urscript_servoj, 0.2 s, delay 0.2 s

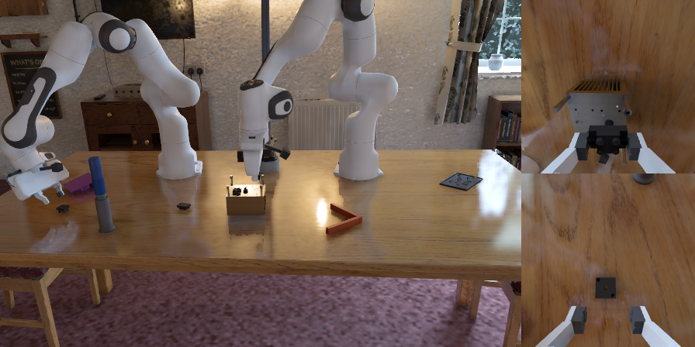R joints -24 32 -24 122 45 61 -160, 436 -672 55, 10 54 -84, 98 -19 0, 46. L joints 26 14 18 135 -1 35 -44, 418 6 131, -8 -1 -100, 100 3 -8, 39. Camera 1678 177 585, -93 -11 -34, -11 99 -4
servoj([-0.4160, 0.5537, -0.4161, 2.1234, 0.7936, 1.0582, -2.7864]) # right
rq_move(109) # right
servoj([0.4458, 0.2389, 0.3141, 2.3520, -0.0168, 0.6141, -0.7726]) # left
rq_move(131) # left

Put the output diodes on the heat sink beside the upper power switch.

servoj([0.5159, 0.2649, 0.2658, 2.3606, -0.1533, 0.5294, -0.5954]) # left
rq_move(162) # left
